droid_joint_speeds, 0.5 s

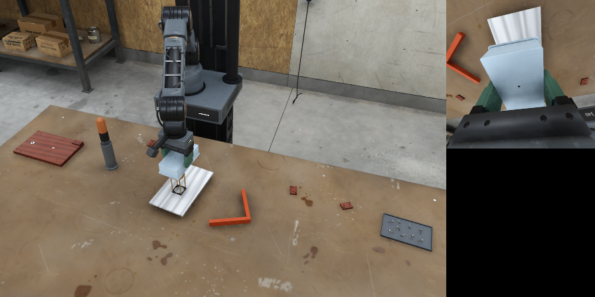R joints -20 40 79 0 62 27, 568 184 163, 0 0 -100, -13 -99 0, 67. Torso joints 460. Base. Camera 1387 611 979, -72 -24 -65, -32 95 0

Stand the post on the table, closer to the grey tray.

[-0.11, -0.10, 0.09, 0.00, 0.01, 0.48, 0.39, 0.000, 0.000, 0.000, 0.000]
